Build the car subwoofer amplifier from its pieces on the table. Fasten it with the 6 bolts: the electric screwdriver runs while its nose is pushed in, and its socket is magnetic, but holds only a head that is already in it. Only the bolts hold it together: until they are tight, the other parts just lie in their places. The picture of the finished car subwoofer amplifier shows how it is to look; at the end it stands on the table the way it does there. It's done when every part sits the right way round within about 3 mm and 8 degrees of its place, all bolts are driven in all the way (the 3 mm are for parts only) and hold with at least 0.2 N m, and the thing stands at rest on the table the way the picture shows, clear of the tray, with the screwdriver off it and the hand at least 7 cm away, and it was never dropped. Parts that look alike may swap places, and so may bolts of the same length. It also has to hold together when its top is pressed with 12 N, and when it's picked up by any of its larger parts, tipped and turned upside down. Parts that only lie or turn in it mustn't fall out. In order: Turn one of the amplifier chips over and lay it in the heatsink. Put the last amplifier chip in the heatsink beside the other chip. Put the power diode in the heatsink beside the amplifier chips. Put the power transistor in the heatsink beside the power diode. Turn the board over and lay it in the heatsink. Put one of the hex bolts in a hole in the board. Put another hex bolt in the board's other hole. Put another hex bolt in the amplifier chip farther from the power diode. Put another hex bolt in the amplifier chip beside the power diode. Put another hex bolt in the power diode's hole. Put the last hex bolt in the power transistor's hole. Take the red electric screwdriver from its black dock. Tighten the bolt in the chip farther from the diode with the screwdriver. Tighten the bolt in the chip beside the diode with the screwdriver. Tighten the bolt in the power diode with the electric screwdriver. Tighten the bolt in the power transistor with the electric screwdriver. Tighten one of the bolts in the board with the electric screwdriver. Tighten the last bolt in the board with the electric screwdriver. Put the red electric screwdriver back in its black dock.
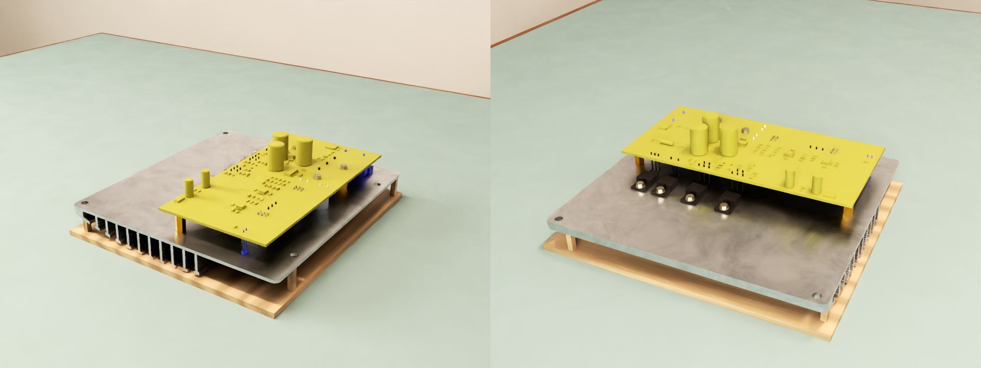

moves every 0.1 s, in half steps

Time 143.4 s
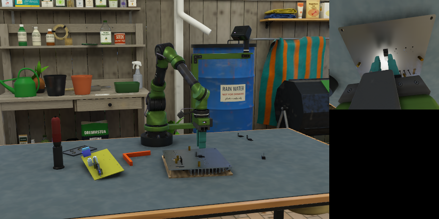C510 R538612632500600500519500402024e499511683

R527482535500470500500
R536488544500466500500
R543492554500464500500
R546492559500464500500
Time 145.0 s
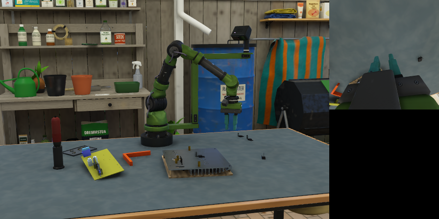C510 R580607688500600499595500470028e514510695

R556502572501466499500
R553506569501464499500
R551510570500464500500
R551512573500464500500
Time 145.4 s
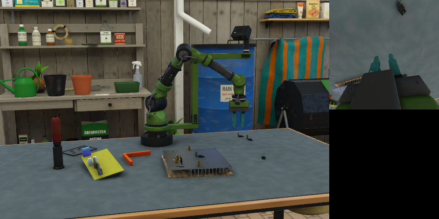C510 R592608704500600500600500496028e524514696

R551514570500464500500
R550518566501464499500
R547524563501464499500
R544530561500464500500
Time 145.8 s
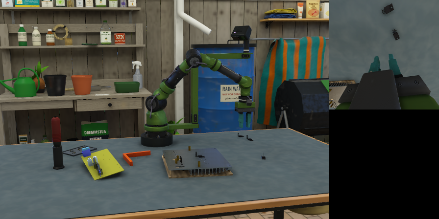C510 R603612718500600500597500524028e536522698

R537534554500466500500
R531538545500468497500
R526540531500472497500
R520538520501478499500e528536494
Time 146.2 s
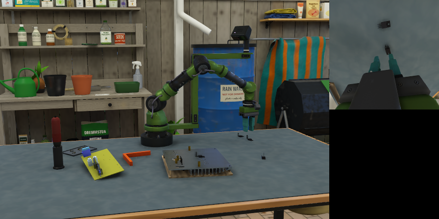C510 R610620728500600499589500546028e545530702

R511530511500486500500
R504520504500492500500
R501510501
R500504500
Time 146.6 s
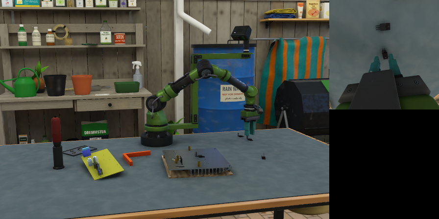C510 R612625730500600499585501553028e548534701

hold
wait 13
R500500500500500500497
R500504500500500500507
R501510499
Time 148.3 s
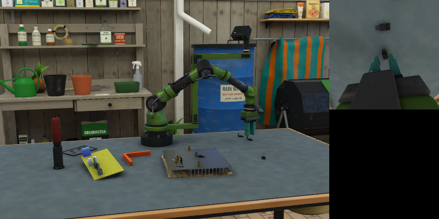C510 R612625730500600500585500553028e548534701

R501516499
R501520501
R501520501
R501518501
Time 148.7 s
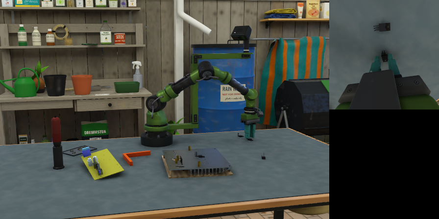C510 R612629730500600500585501553025e550536701

R501512501
R501508501
R500504500
hold
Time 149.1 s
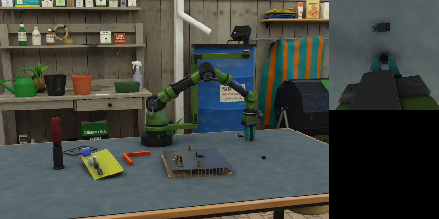C510 R612631730500600500585500553025e550537701

hold
R500500500500500500496
hold
hold
R500500500500500500496
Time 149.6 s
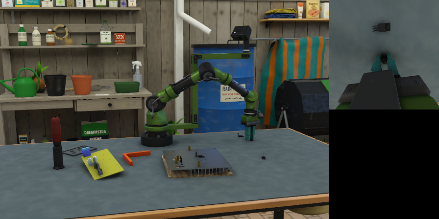C510 R612631730500600500585500553021e550537701

hold
R500500500500500500496
hold
R500500500500500500496
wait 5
R500498500
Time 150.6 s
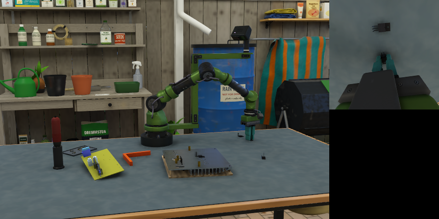C510 R612631730500600500585500553016e550537701

R500494500
R500490500
R501480501
R501474501
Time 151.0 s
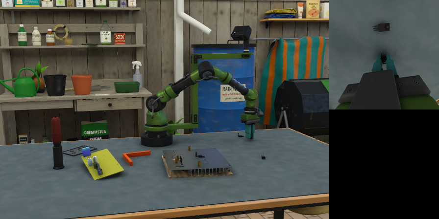C510 R612628730500600500585500553016e550536701

R500478500
R499486499
R499492499
hold
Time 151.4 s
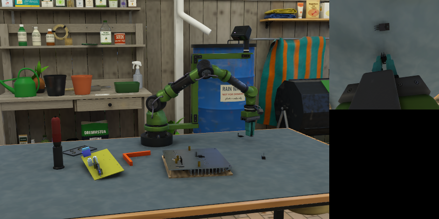C510 R612625730500600500585500553016e548534701

hold
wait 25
R500498500500502500500
R499494501500506500500
R497488500500512500500
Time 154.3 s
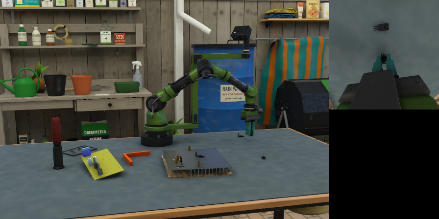C510 R612624730500600500587500550016e548534701

R497484497500520500500e491492494
R496480493500528500500
R493476487500532500500
R490476484500536500500
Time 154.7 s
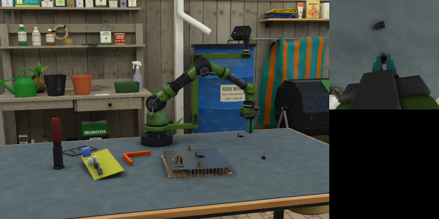C510 R611620728500600500595500530016e546531700

R490480482500538500500
R490482479500538500500
R487482479500536500500
R484482479500536500500
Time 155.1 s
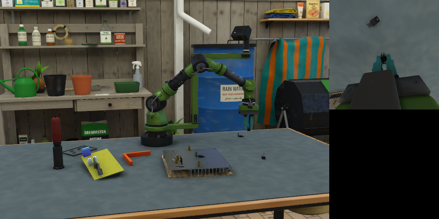C510 R608616724501600500600499502016e542527700

R483484477500538500500
R483486477499538501500
R481486476500536503500
R481488473500536500500
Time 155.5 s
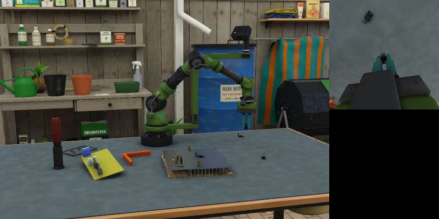C510 R605613719500600499597500478016e537522699

R481490473500538500500
R481492473500538500500
R480494472500538500500
R481492470500536500500
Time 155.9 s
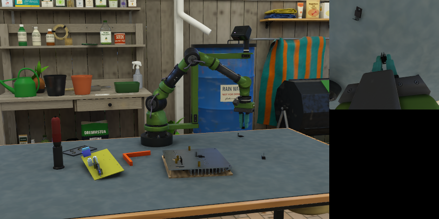C510 R600611713500600500585500448016e532519699

R481490468500536500500
R481490468500538500500
R480492469500538500500
R479492470500536500500
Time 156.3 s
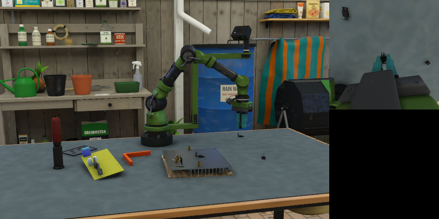C510 R596609707500600500569499428016e528515698

R479494468500536500500
R477494466501538501500
R477494466500538503500
R477496466499538501500
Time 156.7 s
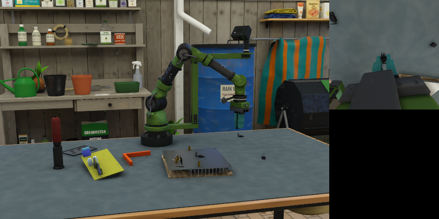C510 R591608698500600500543500410016e523513698

R477498466500536500500
R477498466500536500500
R477496466500538500500
R477496469500538500500
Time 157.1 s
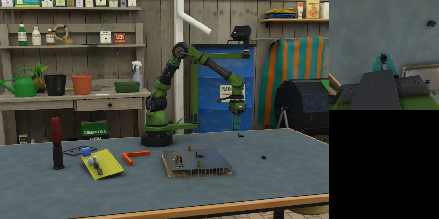C510 R586607691500600500516500401016e519511699

R476496468500536500500
R477498466500536500500
R477500466500538500500
R477500466500538500500
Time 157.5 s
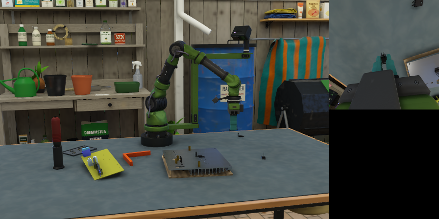C510 R581606684500600500488500401016e516509699

R477500466499536501500
R476502468499536501500
R474500466500538500500
R476498465500538500500
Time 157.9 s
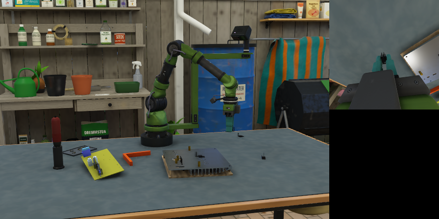C510 R575607676500600500460500408016e513508699

R477498466500536500500
R477498466500536500500
R477500466500538500500
R477502466500538500500
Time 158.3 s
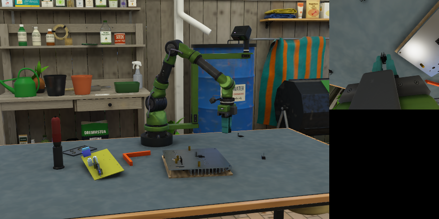C510 R570606669500600500436500423016e511508698

R480500466500536500500
R480500466500536500500
R480500466500538500500
R479500465500538500500
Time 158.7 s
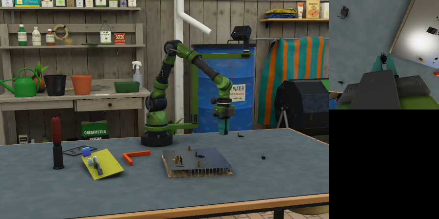C510 R566606662500600500419500441016e510508697

R477502466499536501500
R477504466499536501500
R477504466500538500500
R477504469500538500500
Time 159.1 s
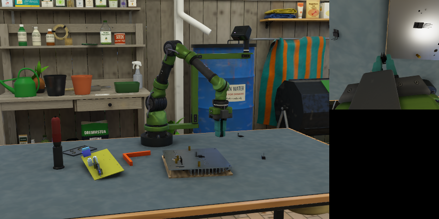C510 R561607654500600500405500470016e510508696

R477504469499538499500
R479502470499536499500
R477502469500536500500
R477502469500538500500
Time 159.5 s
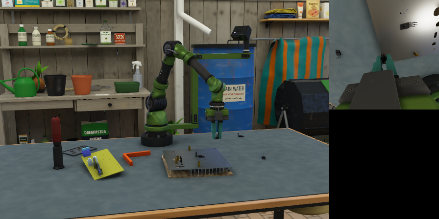C510 R556608647500600499400500498016e509508694

R480500469500538500500
R480500469500536500500
R481502470500536500500
R480504472500538500500
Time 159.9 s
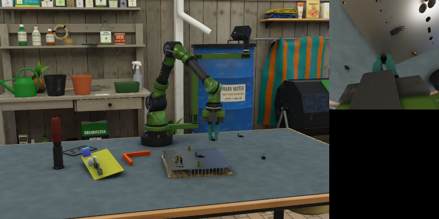C510 R552608641500600500403500526016e510509692

R479502473500538500500
R479502470500538500500
R481502470500536500500
R480504472500536500500
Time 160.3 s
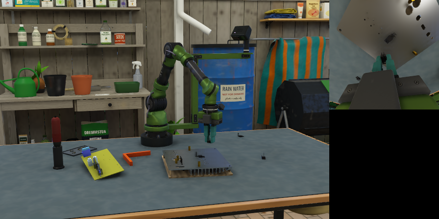C510 R547609635500600500415500552016e510510690

R481504473499538501500
R481502473499538501500
R483502475500536500500
R483504475500536500500
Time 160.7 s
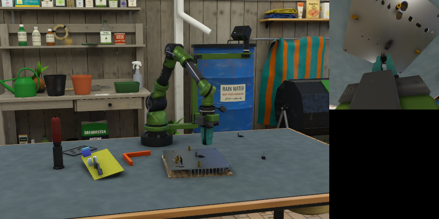C510 R543609629499600500433500574016e511512688

R484506476500538500500
R486506477500538500500
R484504479500536500500
R487504482500536500500
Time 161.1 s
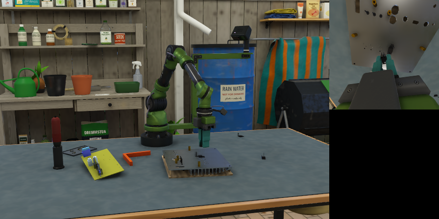C510 R540610624499600500456500590016e512513685

R489506483499538499500
R491508486500536500500
R493512487500532500500
R496518490500528500500
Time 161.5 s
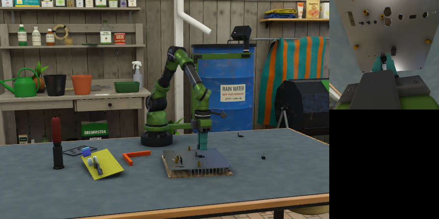C510 R538613621500600500481500598016e514515683

R497524494500522500500
R499530499499512501500
R499530501500506500500
R499526501
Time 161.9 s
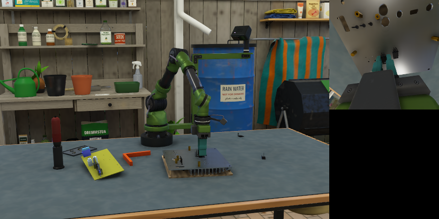C510 R537619621500600500490500599016e516517681

R500518500
R500508500
R500502500
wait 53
R500504500
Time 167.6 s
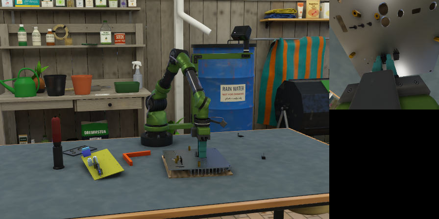C510 R538621621500600500490500599016e516518680

R501508499499498501500
R501510499
R499508499
R499506499
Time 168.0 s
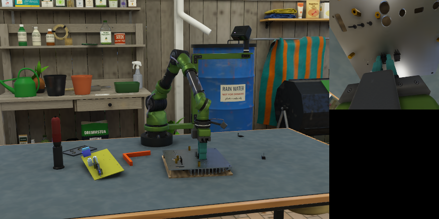C510 R538622620499600500489500599016e517519680

R500506500
R501504501
hold
R501502501
R501502501
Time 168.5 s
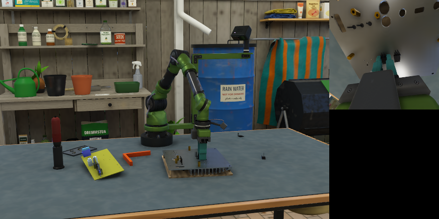C510 R538623620499600500489500599016e517519680

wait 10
R501502501500500500515
R501502501500500500508
hold
hold
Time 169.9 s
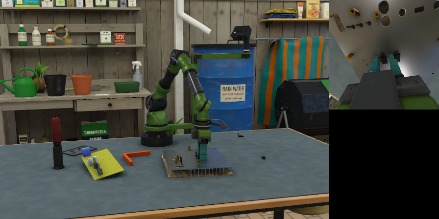C510 R538623621499600500489500599030e517519680

R500500500500500500496
hold
hold
hold
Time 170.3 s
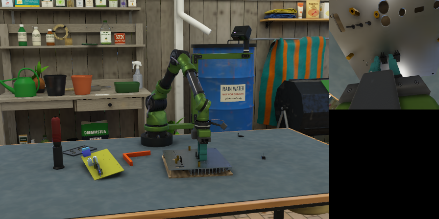C510 R538623621499600500489500599027e517519680

R500500500500500500497
hold
hold
R500500500500500500507
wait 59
R499498501
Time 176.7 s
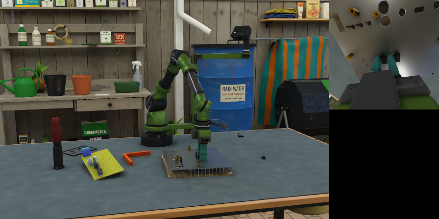C510 R538623621499600500489500599024e517519680

R499492501
R501484501
R503474500
R508464503
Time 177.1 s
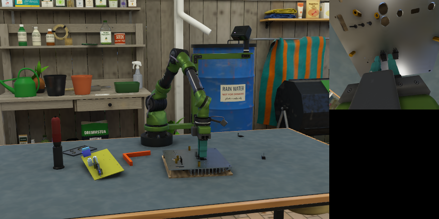C510 R538619621499600500489500599024e516518681

R520456508500502500500
R537458517500506500500
R554466522500508500500
R572476529500508500512
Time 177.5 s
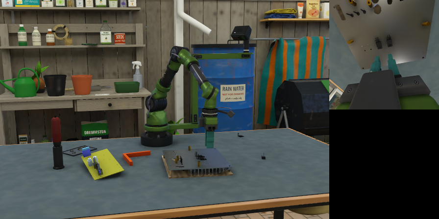C510 R547610625499600499493501600024e517515686

R586482535500508500500
R595486538501508499500
R596490536501508499500
R595494538500508500500
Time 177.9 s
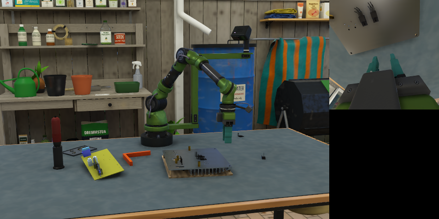C510 R568607633499600500500500600036e525517689

R595500541500508500500
R596504539500508500500
R596506536499508499500
R596514536499506499500
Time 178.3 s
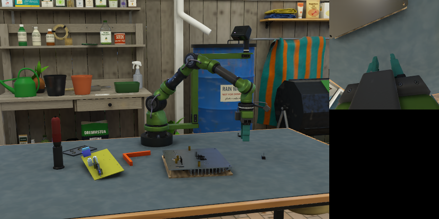C510 R589608641499600499506501600036e535524692

R594524539501506499500
R585536536501508499500
R572546529499508499500
R555552521499506499500
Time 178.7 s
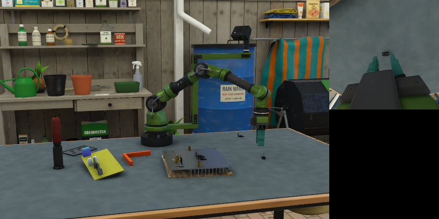C510 R606617649499600499511501599036e546535693

R540552514500504497500
R523542508501504499500
R510526504
R501514501
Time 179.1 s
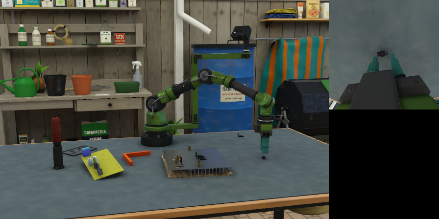C510 R611625650500600500513500599036e550542692

R500504500499500499500
hold
hold
hold
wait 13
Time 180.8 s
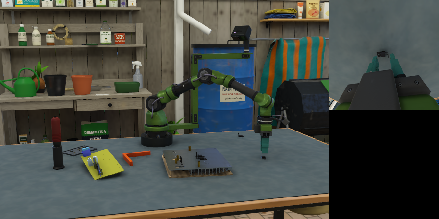C510 R611625650500600500513500599036e550542693

R500504500500500500497
R500510500500500500507
R499516501
R497518500
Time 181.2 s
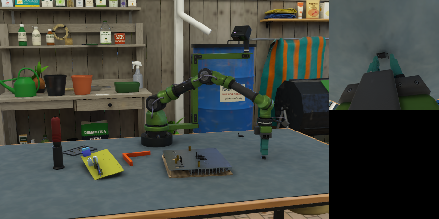C510 R610627650500600500513500599033e551543692

R497520500
R500518500
R501514501500502500500
R500508500
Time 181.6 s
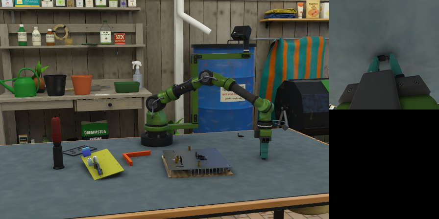C510 R610631650500600500514500599033e551544692

R500504500500500500500
Re496500493
hold
hold
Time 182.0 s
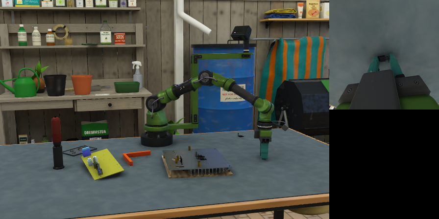C510 R610631650500600500514500599033e551544691

R500500500500500500497
hold
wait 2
R500500500500500500497
hold
